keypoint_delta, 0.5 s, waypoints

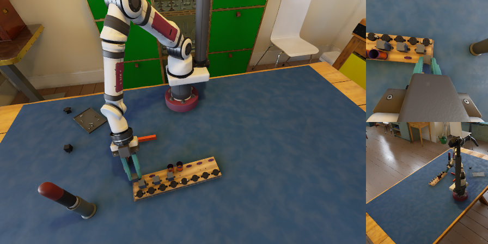R -186 571 237, 13 87 -48, -96 0 -27, 19. Camera 614, -2 77 64, 100 3 0

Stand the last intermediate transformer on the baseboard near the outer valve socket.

R500503500482501494520501505
